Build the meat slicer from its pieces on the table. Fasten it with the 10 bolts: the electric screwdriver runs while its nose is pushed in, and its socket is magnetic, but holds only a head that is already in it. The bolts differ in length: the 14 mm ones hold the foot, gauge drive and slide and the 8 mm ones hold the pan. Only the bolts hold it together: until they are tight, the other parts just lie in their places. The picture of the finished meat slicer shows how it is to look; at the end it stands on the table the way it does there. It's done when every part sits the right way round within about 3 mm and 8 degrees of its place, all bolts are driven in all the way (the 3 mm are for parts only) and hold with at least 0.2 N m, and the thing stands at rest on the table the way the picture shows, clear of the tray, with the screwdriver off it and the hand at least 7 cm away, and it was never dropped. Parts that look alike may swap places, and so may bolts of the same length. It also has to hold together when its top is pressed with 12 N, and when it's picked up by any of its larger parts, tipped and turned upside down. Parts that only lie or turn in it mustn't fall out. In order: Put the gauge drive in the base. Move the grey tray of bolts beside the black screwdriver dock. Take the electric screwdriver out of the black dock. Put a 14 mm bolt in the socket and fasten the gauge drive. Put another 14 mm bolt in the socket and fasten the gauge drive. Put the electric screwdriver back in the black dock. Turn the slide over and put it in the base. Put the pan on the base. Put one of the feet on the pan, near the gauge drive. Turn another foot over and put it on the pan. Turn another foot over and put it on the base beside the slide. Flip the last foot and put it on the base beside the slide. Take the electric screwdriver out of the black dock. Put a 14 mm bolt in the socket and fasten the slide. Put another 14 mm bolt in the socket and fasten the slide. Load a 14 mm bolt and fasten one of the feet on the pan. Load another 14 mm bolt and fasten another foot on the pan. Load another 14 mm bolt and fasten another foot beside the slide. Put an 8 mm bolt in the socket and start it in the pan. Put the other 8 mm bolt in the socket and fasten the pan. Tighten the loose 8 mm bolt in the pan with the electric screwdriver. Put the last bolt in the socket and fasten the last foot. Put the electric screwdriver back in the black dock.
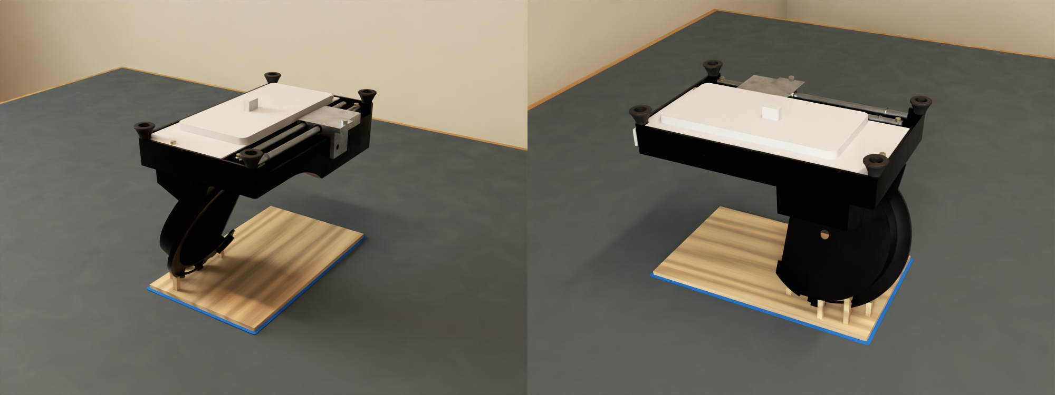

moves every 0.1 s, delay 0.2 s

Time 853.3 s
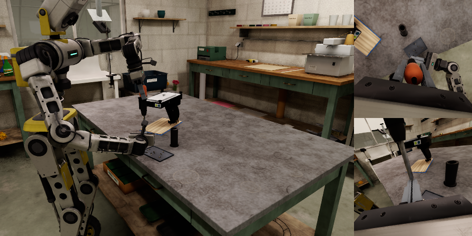C520 R463625540500513599600500500002e401594459 L465581539526597499495500400034e443521611

R499499500 L499500498500530500500
L499499498500529501500
L499499498500526500500
L499500499500515500500
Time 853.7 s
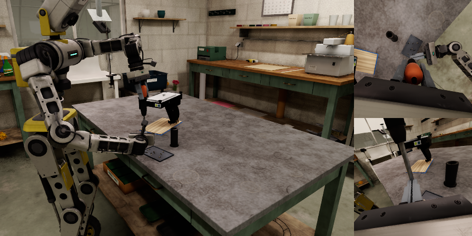C520 R463625540500513599600500500002e400594459 L465581539522597488451500413034e443523616

R500500500 L500500500500500500500e500497500
L501499501500485500500
L501499501500475500500
L500500502500470500500
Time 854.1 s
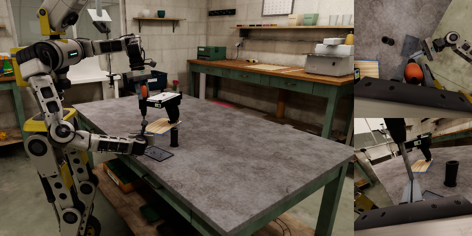C520 R463625540500513599600500500002e400594459 L465582538520597485440500420034e442524618

L500499502500470500500
L500499503500470500500e501494488
L500500503500470500500
L500500502500470500500
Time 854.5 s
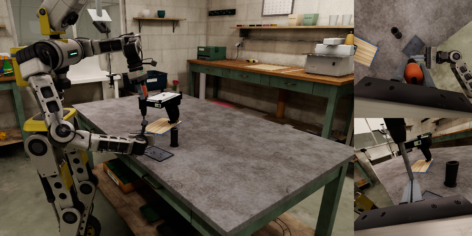C520 R463625540500513599600500500002e400593460 L465582539525597495481500402034e443522614

L500500502500472500500
L499500502500478500500
L499500501500485500500
L500500500500492500500
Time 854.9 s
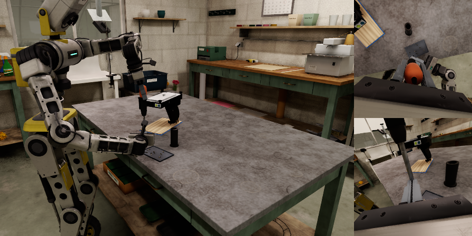C520 R463625540500513599600500500002e400594459 L465582540524597506524500403034e444521608

L500500500
hold
hold
hold
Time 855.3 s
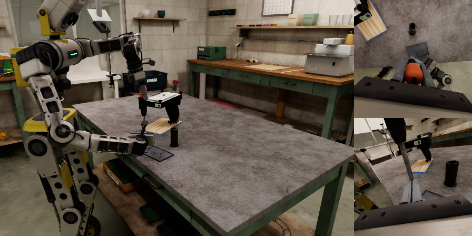C520 R463625540500513599600500500002e400594459 L465582540524597509534500406034e444521607

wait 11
R500500500500500500514
R500500500500500500513
hold
hold
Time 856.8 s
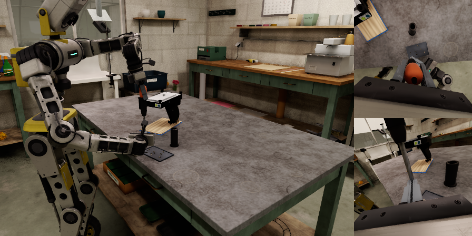C520 R463625540500513599600500500014e400594459 L465582540524597509534500406034e444521607

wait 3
L500497500
L500495500
L499492500
L499490500
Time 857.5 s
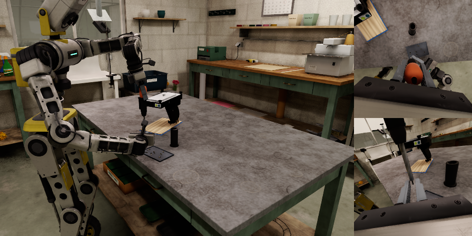C520 R463625540500513599600500500015e400594459 L465582540524597508534500406034e444521607

L500489500e499491499
L500489500
L500490500
L500492500
